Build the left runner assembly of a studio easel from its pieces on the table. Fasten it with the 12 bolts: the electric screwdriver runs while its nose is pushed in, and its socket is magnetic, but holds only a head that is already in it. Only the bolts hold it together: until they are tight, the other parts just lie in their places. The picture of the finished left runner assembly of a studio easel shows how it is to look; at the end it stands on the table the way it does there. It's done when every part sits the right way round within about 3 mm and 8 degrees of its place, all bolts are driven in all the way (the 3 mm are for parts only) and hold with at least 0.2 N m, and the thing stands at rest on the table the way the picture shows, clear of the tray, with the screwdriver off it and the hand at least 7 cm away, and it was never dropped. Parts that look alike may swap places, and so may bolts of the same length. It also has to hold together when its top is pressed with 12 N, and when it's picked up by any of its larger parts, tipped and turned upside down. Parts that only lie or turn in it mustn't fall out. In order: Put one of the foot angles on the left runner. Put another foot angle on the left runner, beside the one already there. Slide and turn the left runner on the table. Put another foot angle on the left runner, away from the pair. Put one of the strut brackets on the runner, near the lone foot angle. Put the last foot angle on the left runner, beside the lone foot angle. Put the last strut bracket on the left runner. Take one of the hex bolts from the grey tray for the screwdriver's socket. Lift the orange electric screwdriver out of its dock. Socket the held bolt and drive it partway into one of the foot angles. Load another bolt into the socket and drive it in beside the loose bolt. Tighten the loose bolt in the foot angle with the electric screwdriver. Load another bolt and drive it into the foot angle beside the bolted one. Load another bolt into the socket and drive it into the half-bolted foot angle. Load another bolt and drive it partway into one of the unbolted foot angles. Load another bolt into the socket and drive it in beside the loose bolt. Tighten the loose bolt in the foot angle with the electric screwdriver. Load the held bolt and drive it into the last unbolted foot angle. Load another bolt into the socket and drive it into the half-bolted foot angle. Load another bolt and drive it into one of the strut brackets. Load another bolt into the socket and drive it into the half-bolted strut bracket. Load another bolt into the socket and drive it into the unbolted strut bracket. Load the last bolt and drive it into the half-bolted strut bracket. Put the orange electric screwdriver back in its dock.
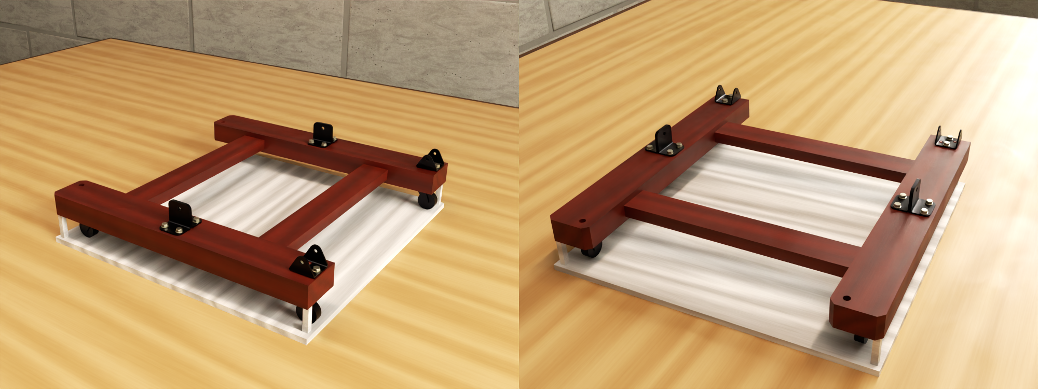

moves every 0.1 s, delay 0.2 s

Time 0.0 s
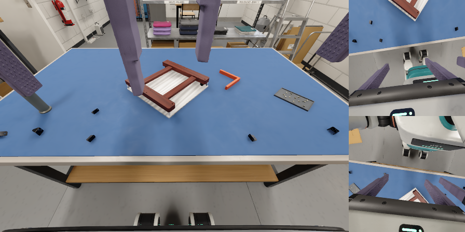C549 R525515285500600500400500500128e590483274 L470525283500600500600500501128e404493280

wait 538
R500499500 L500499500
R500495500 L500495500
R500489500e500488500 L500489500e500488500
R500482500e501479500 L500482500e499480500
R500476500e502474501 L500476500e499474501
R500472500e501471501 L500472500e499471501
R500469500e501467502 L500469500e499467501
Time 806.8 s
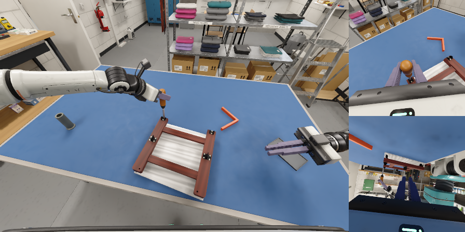C549 R589613305405532500500500400009e634548248 L489599369547569555576500435035e397534291

hold
hold
hold
hold
hold
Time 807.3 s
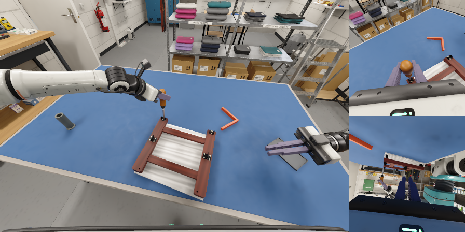C549 R589613305405532500500500400009e634548248 L489599369548569555575500434035e397534291

hold
hold
L500507500
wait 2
L500505500
L500501501500498499500
L499497501500496499500
L500495500
L500491500
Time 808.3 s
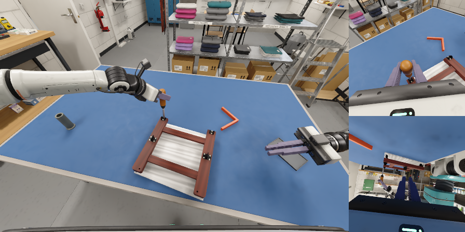C549 R589613305405532500500500400009e634548248 L489598369547569555576500435035e397534291

L501484500
L501482500
L500487500
L499492500
hold
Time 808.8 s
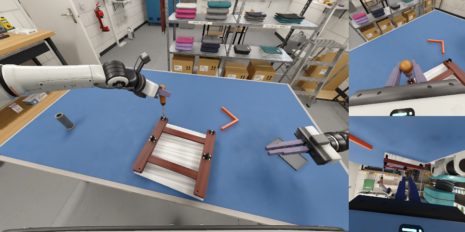C549 R589613305405532500500500400009e634548248 L489593369547568556577500437035e397531290

L500498500
hold
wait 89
L500498500
L499497500
L495495499500499501500
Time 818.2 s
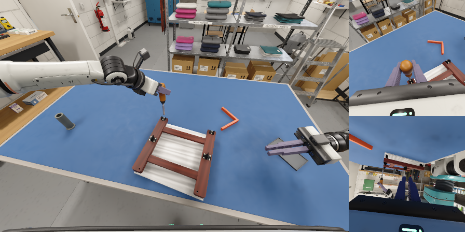C549 R589613305405532500500500400009e634548248 L489591369547568556577500437035e397530290

L488494499500498500500
L477493500500496500500
L467493500500493500500
L459494500500491500500
L453495500500490500500
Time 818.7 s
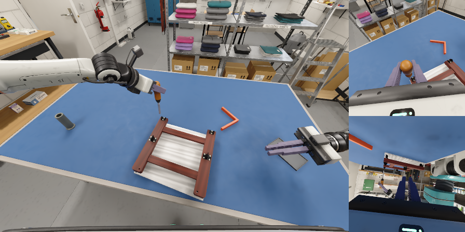C549 R589613305405532500500500400009e634548248 L481588369543569558580500440035e393529288

L449496499500489500500
L448496499500489500500
L448496499500489500500
L448496499500489500500
L449496499500489500500
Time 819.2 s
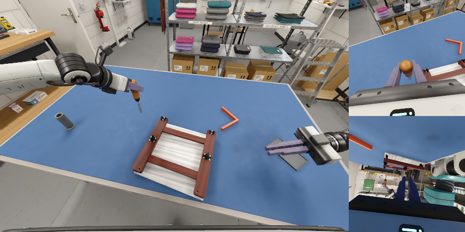C549 R589613305405532500500500400009e634548248 L455586369531568566590500457035e380530276

L448496499499489500500
L448496498499489500500
L447496498500489501500
L448497499500489501500
L449496499500489500500
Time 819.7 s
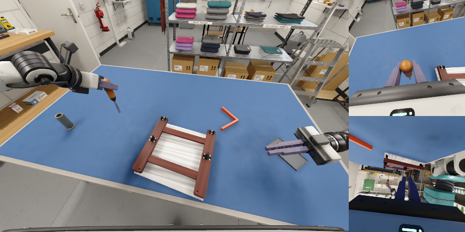C549 R589613305405532500500500400009e634548248 L426584368517569571597499477035e371531262

L449496498500489500500
L448496498500489500500
L448496498500489500500
L448496498500489500500
L449495498500489501500
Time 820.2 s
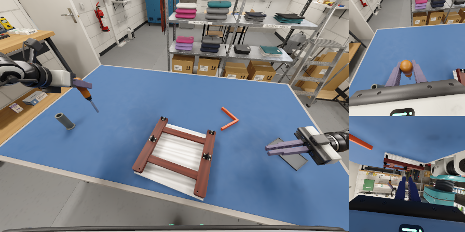C549 R589613305405532500500500400009e634548248 L398582367502569572600499497035e366533251

L449495497500489501500
L448496497500489500500
L448496497501489500500
L449496498501489500500
L452497498500490500500e500497500
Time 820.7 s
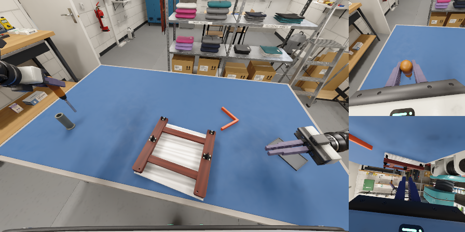C549 R589613305405532500500500400009e634548248 L369580366487569571598499518035e364534245

L459500498500491501500
L468503499500493501500
L479507499500495500500
L489507499500497500500
L496506499
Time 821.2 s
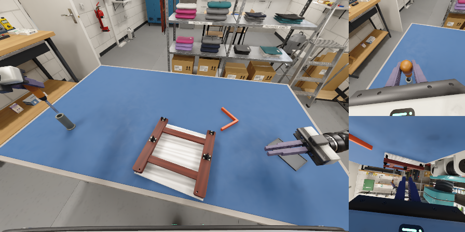C549 R589614305405532500500500400009e633548248 L347582365476569569594500534035e364534244

L500504500
L501502500
hold
hold
hold
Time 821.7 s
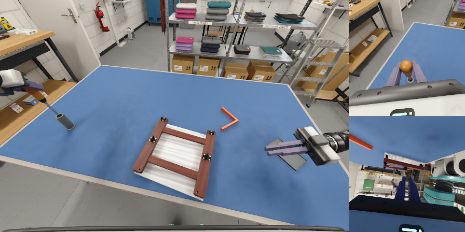C549 R589614305405532500500500400009e633548248 L345585365474569568594500535035e364535244

L500499500
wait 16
L500502500
L500507500
L500516500
L500525500
L500532500
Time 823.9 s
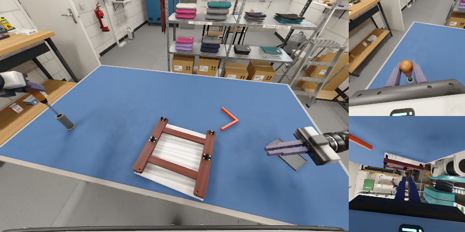C549 R589614305405532500500500400009e633548248 L345587365474569568594500535035e364535245

L500535499
L500535498
L500531499
L500523500
L500516499
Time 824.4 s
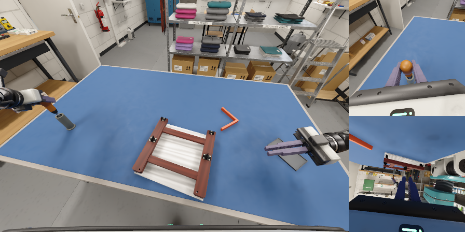C549 R589614305405532500500500400009e633548248 L345605365474569568594500535035e365538247

L501509499
L501505500
hold
hold
hold
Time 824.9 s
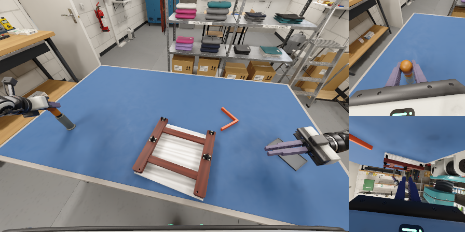C549 R589614305405532500500500400009e633548248 L345612365475569568594500535035e365540249

hold
hold
L499500499500500500537
L499501500
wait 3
L502497497
L503492493
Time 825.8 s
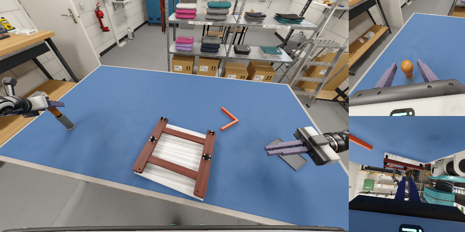C549 R589614305405532500500500400009e633548248 L345612365475569568594500535072e366540249

L505483486
L508475478
L510469474
L510468473
L508474478
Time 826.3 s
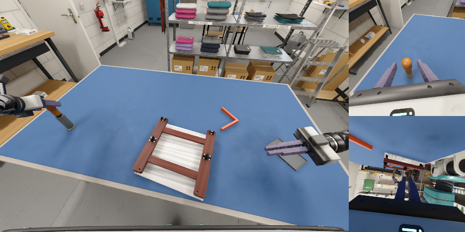C549 R589614305405532500500500400009e633548248 L347605359474569568594500535072e363538241

L505483485
L503491493
hold
hold
hold
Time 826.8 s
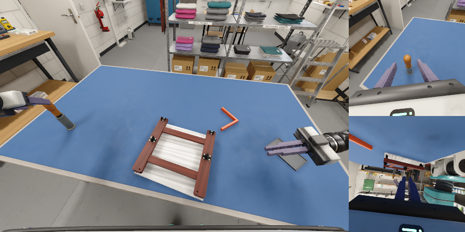C549 R589614305405532500500500400009e633548248 L351593349474569568594500535072e362536229

hold
hold
hold
hold
hold
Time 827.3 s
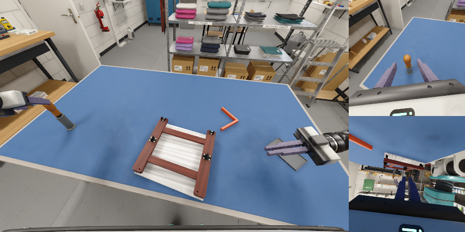C549 R589614305405532500500500400009e633548248 L351593349475569568594500535072e362536229

hold
hold
hold
hold
hold
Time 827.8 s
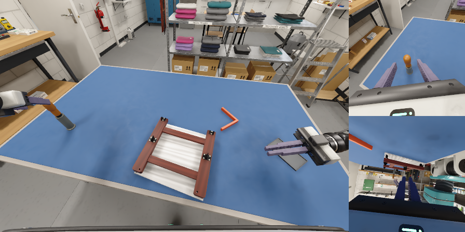C549 R589614305405532500500500400009e633548248 L351593349475569568594500535072e362536229

done
